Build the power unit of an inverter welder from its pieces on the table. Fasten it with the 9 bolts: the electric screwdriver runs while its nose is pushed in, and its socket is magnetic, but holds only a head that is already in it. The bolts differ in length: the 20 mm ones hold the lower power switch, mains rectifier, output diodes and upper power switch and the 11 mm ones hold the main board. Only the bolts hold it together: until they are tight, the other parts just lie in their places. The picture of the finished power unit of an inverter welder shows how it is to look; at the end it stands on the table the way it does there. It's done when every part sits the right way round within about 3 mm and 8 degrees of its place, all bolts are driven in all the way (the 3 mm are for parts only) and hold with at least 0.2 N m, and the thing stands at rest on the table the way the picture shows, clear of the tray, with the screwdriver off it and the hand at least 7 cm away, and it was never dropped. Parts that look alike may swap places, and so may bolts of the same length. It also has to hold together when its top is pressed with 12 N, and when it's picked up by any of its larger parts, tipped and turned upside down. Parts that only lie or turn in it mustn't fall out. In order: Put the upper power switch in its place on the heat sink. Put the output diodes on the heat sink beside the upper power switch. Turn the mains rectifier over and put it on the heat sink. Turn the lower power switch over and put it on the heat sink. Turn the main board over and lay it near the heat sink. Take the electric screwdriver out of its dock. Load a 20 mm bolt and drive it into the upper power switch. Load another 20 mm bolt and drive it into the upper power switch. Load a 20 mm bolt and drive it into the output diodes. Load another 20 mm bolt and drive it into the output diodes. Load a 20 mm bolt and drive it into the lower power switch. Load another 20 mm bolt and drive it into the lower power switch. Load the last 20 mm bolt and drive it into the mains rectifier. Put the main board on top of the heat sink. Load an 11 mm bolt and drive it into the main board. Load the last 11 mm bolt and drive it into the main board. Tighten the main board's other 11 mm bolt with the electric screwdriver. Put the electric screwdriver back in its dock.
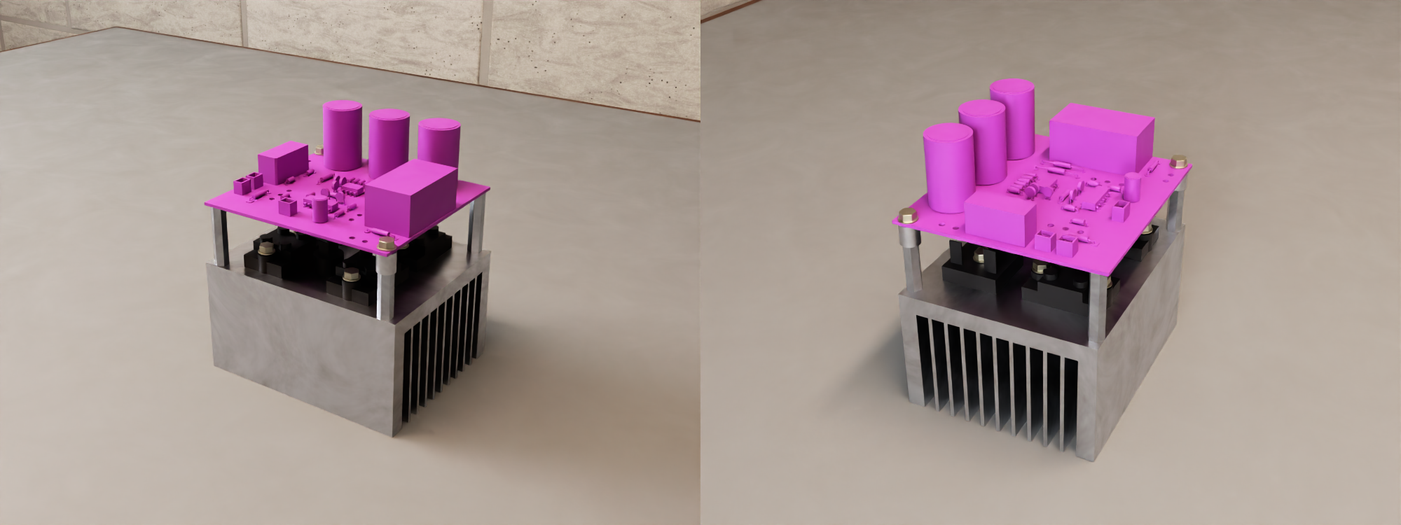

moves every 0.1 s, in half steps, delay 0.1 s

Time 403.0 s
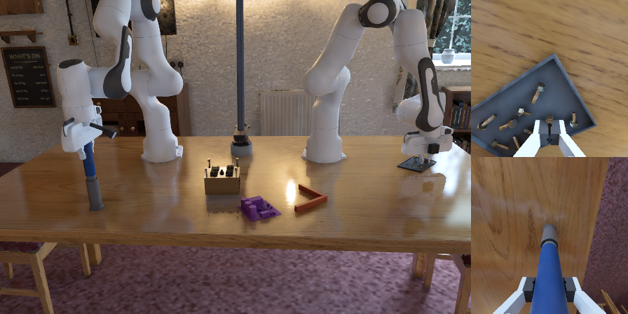C520 R376602547500600501487501401033e404488643 L684645617500600500598500518003e627499617

R500466498 L500474500
R500434498 L500486500
R500410500
R500394498
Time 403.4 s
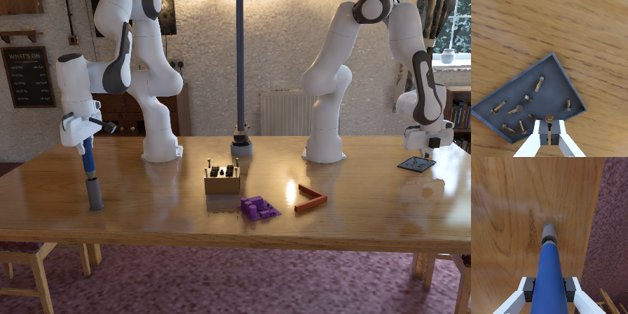C520 R376591547500600500487500401033e405486649 L684641617500600500598500518003e624496619

R500394498
R500406498
R500422500
R500446500
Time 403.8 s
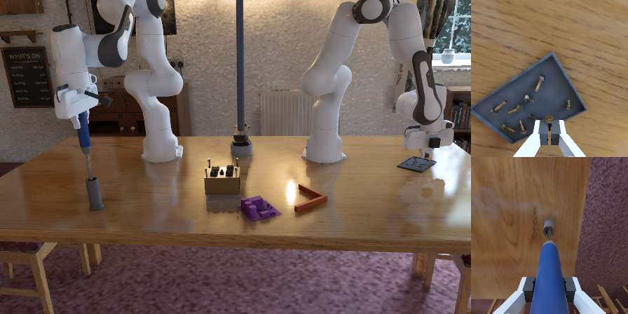C520 R376573547500600500487500401033e407484657 L684641617500600500598500518003e624496618

R500464500
R500484500
R500490500
hold
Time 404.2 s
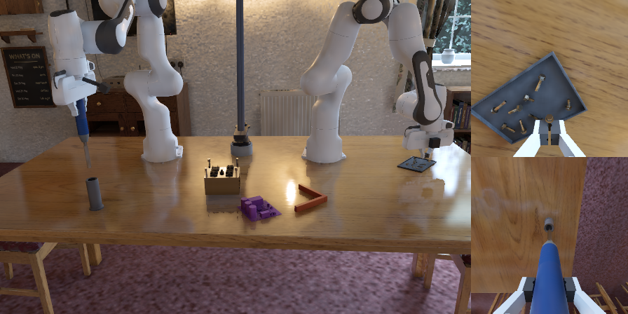C520 R376567547500600500487500401033e408484659 L684641616500600500598500518003e624497618

hold
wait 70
L500498498
L491494487502498502500
L479490474504496504500
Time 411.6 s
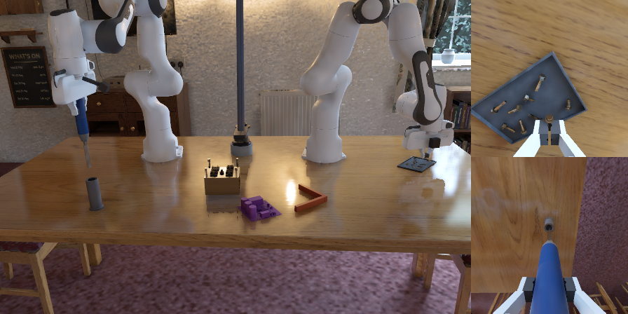C520 R376567547500600500487500401033e408484659 L683641615499600501598501519003e623496618

L465486451509496507500
L453482432513494511500
L444478419515494513500
L440480418516494515500
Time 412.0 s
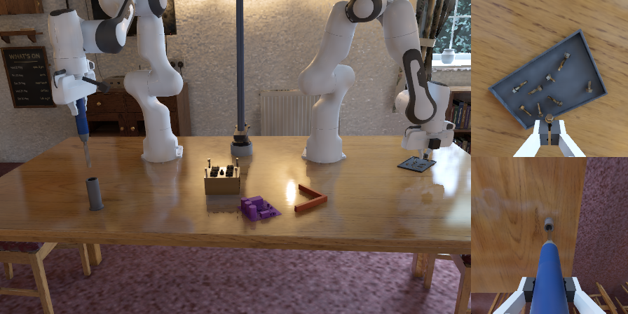C520 R376567547500600500487500401033e408484659 L676638605493599508597505523003e614494615

L439482414516494515500
R500500500 L439484414518492514500
L437486414517492512500
R504498500 L435486414515492513500
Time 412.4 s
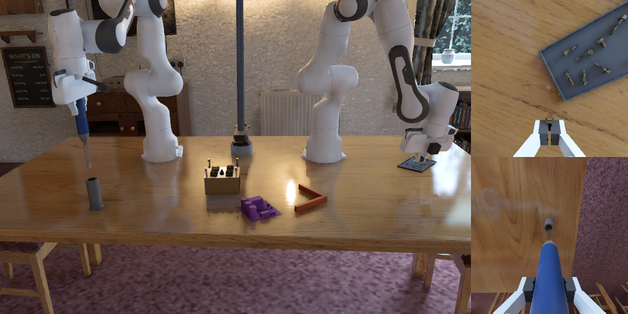C520 R376567547500600500487500401033e408484659 L663634587483597519595511529003e606493611

R516496502 L435486412516494515500
R533496505 L437486412516494515500
R561496510 L437488412518494514500
R584496514 L435486412517492512500
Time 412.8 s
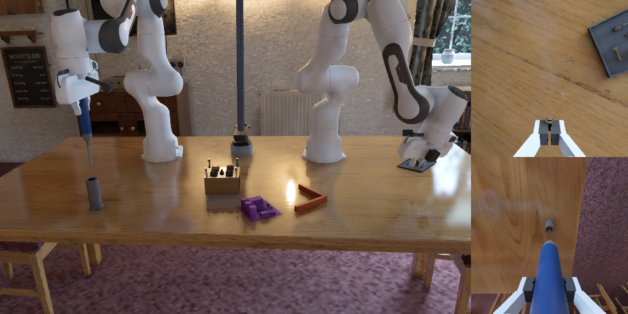C520 R381567547500600500487500401033e409483661 L649631568473592529592515536003e602496604

R598494516 L433486416517492512500
R600494518 L428484419518492514500
R604494518 L422484427519492514500
R606496518 L415482438519492514500
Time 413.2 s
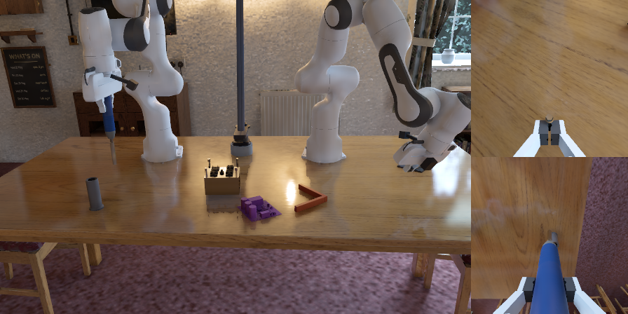C520 R402566551500600500487500401033e412483668 L634628551464584540588517543003e598501597

R606494518 L409480451522492516500e479522470
R606494516 L402480462522492516500
R606494516 L395480476524492516500
R606496516 L393482491523492514500
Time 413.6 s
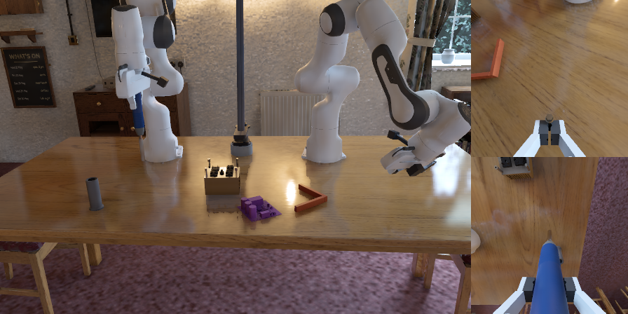C520 R424566555500600500487500401033e415483671 L615624541454573550584518551003e594505592

R606494516 L390482505523494514500
R606494516 L391482517521494514500
R608494517 L396482528519494512500
R608496517 L399482536519494512500
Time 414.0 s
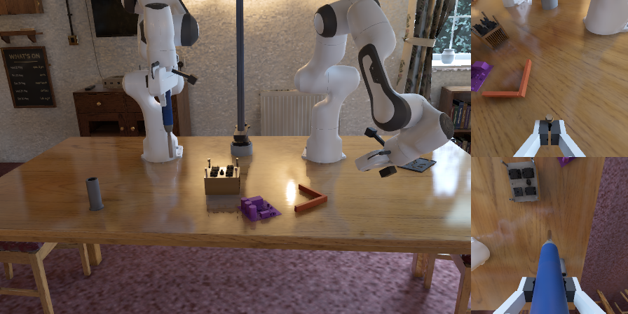C520 R447565558500600500487500401033e417483671 L592620543446560559580515558003e589504592

R606494516 L401482540519494510500
R604494516 L399482540519496510500
R604494518 L399482540519496510500
R604494518 L400482542521496512500
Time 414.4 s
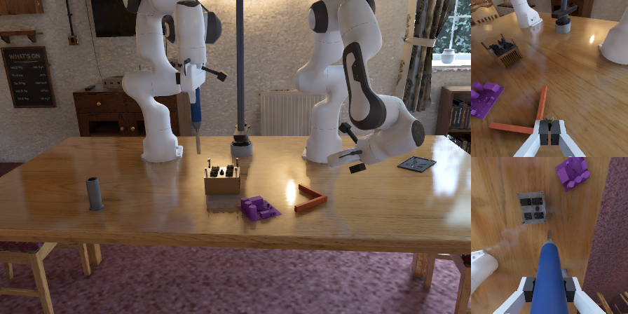C520 R472564562500600500487500401033e419484666 L568615553440545566577511563003e585502595

R606494518 L399484540521494512500
R606494518 L399488540519496510500
R606494520 L399494540519496510500
R604494518 L399500540521496510500e467508495
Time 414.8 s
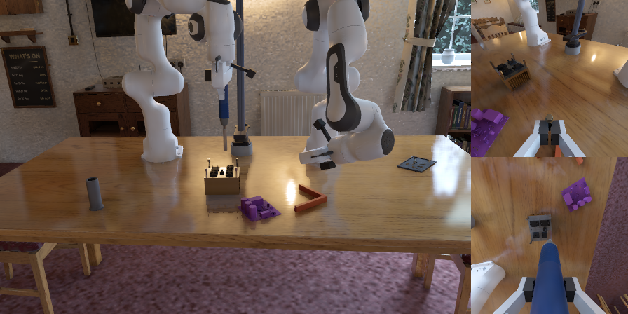C520 R492563566500600500487500401033e423485659 L549613560436533570575507566003e581501596

R602494516 L403506540521496510500
R596496515 L411512537519498508500
R582494512 L425514530515496509500
R565496510 L438514524513496507500
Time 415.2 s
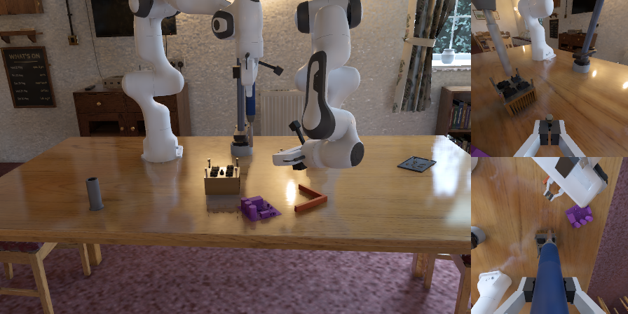C520 R513562569500600500487500401033e427487649 L529614568434518573574502567003e574505594

R545496506 L459512516508498503500
R529498505 L475508511504498502500
R512496501 L488504503502498502500
R504498502 L496502500
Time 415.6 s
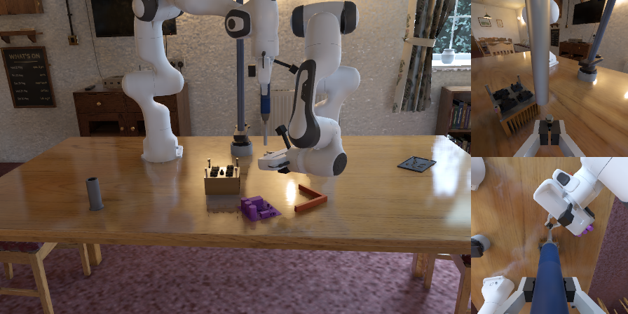C520 R521562570500600500487500401033e430489645 L521616572432512572573500568003e572507592

hold
hold
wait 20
R500500500
R496508504
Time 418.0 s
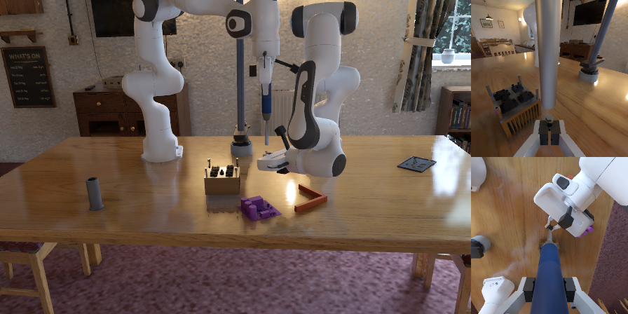C520 R522562570500600500487500401033e430489645 L521616572432512572573500568003e572507592

R493518511
R493524511
R495524507
R496522504
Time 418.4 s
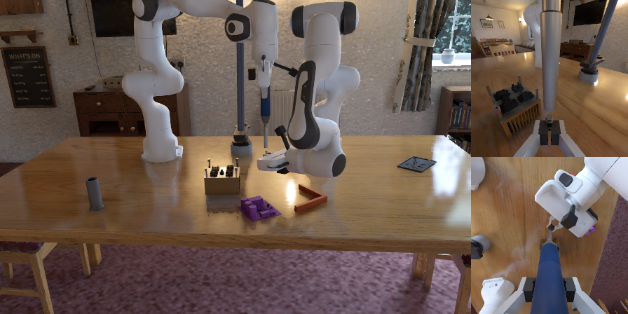C520 R520567572500600500487500401033e429489646 L521616572432512572573500568003e572507592

R498518502
R500516500
R500518500
R500518500
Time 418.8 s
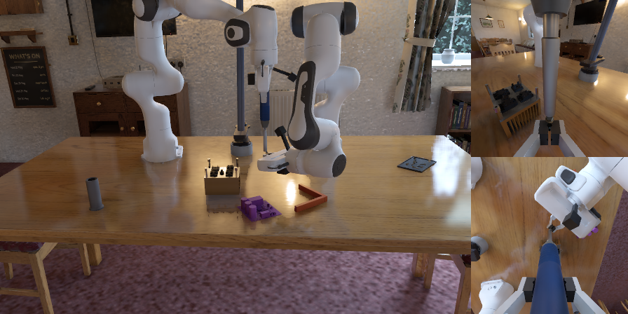C520 R520569572501600500488500401033e429489646 L521617572432512572573500568003e572507592

R498518500
hold
R500498500500500500500 L500498500500500500500
hold
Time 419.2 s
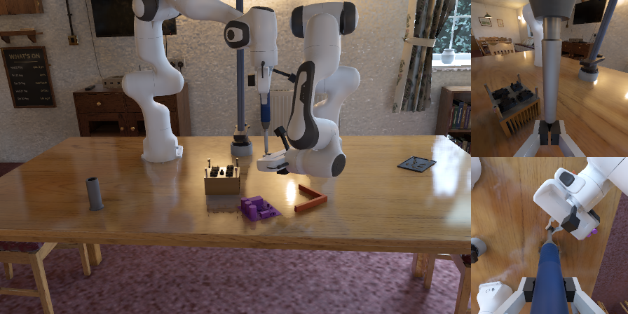C520 R520570572501600499488499401032e429489646 L521617572432513573573500568003e572507592

hold
hold
L500500500
hold
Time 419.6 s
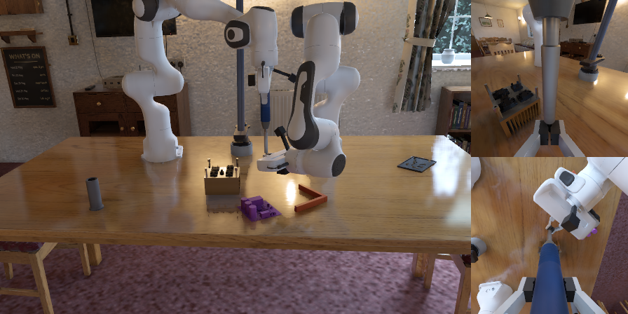C520 R521570572501600499488499401032e429489646 L521617572432513573573500568002e572507592

hold
hold
hold
hold
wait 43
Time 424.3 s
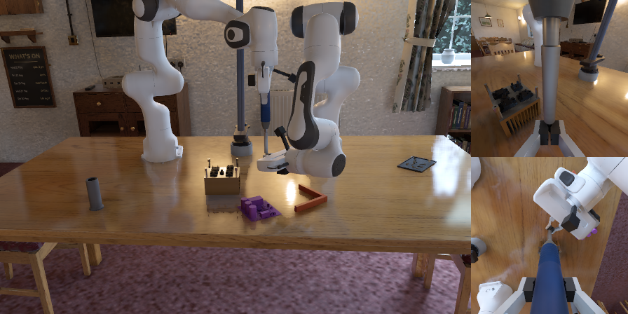C520 R521570572501600499488499401032e429489646 L521617572432513573573500568002e572507592

hold
hold
hold
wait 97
L500500500500500500514
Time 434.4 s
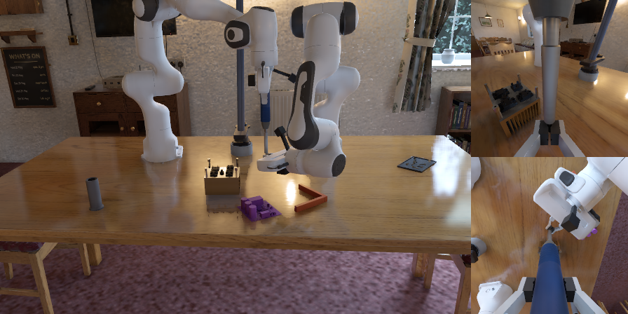C520 R521570572501600499488499401032e429489646 L521617572432513573573500568002e572507592

L500500500500500500511
hold
hold
hold
hold
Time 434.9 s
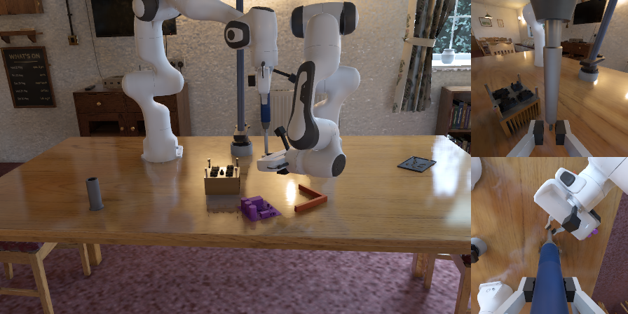C520 R521570572501600499488499401032e429489646 L521617572432513573573500568013e572507592

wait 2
L502500498
L511498489
L524498480498500500500
R492490497502500500500 L549500471492500499500
R477480492502500502500 L573504469486502497495
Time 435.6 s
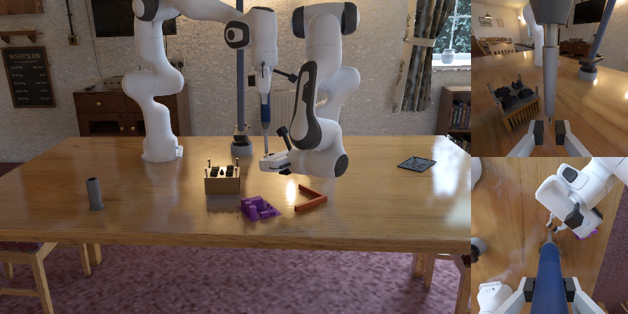C520 R521570572501600499488500401032e429489646 L525617569432514572573500568013e573507591

R449480489 L593508469480502496500
R423490490 L602510470476504496500
R400498488 L605512469476504496500
R392500487 L605512469475504494500
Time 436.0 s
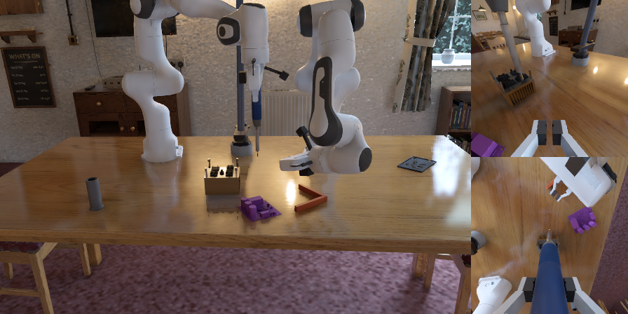C520 R508567570501600500488500401032e425486654 L545619562434527570574509566007e580505592

R390498487 L605510469475504494500
R392498489 L605508469475506494500
R399504490 L605510469475508494500
R411516491 L604510470475508494500
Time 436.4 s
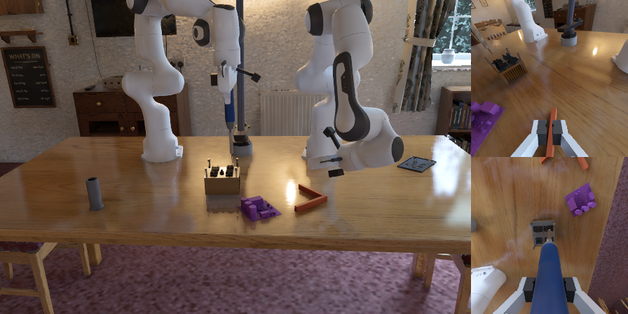C520 R485567567501600500488500401032e421484665 L567621556437541566577518561007e586504592

R441536494 L604512472475508494500
R474550497 L606512471475506492500e518502496
R496544500502500502500 L604512474477508494500
R502528500 L604510474475508492500
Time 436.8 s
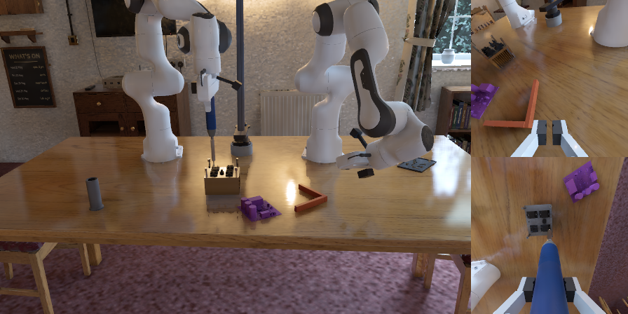C520 R475576566501600500488500401032e420484664 L589623550443555561581526553007e591505591

R502512500 L606512479475510492500
R500504500 L607510483475510492500
L606512497473512491500
L607512509471512491500
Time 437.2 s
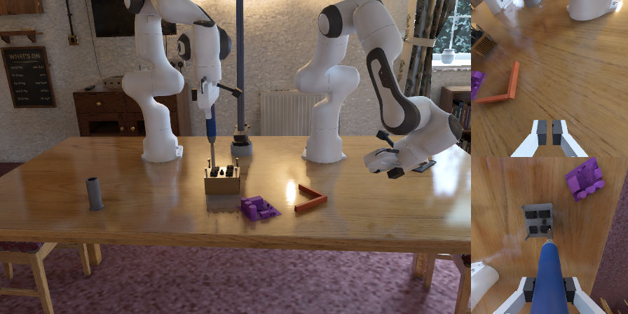C520 R475579566500600501488501401032e420484663 L612625546449568553585531542007e596505592

L603514524471514489500
L598516538473514489500
L590514555473514489500
L583512568475514488500
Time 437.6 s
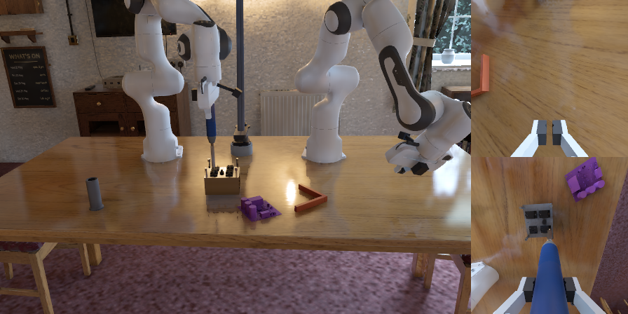C520 R475579566500600501488501401032e420484663 L634628552459581543591532527007e601501597

L570512577475514488500
L561512584477514488500
L555510591479514488500
L549510594481514488500
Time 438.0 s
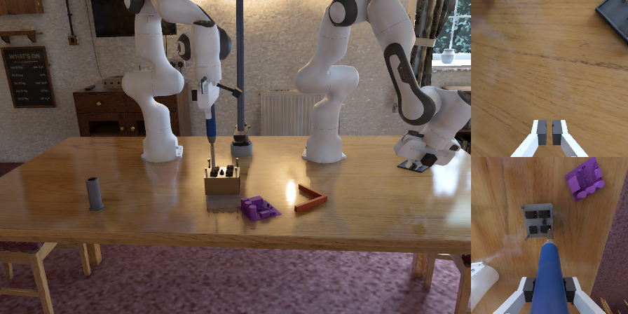C520 R475579566500600501488501401032e420484663 L648631569470590531595528511007e604495607

L548512596481512488500
L548512598481512488500
L550512598481514488500
L548514596483514488500
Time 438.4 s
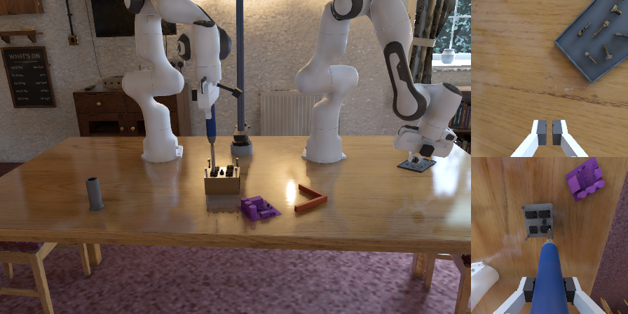C520 R475579566500600501488501401032e420484663 L659633589480596520598521498007e608491617

L548518596482512486500
L548520594482512486500
L547520592485514487500
L545522588487514487500
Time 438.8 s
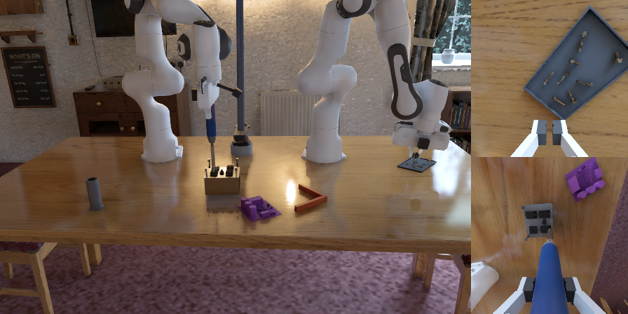C520 R475579566500600501488501401032e420484663 L670636609491599508598511486007e614491622

L540522576489510489500
L532518561491508491500
L522512542493504493500
L513508527495502494500
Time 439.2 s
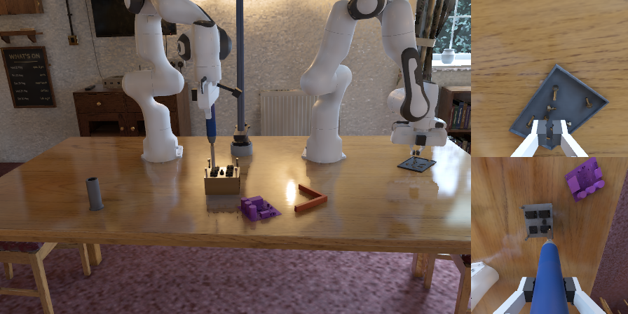C520 R475579566500600501488501401032e420484663 L677640624498600501597502477007e623493625

L507504511
L502502504
hold
hold
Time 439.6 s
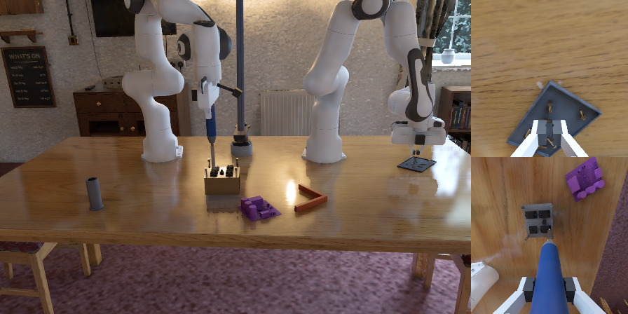C520 R475579566500600501488501401032e420484663 L679641626500600499597500477007e624494626

hold
L500500500
hold
hold
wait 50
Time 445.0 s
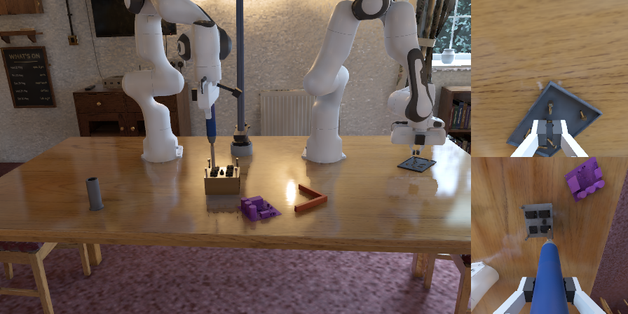C520 R475579566500600501488501401032e420484663 L679641626500600499597500477007e624494626

hold
hold
hold
hold
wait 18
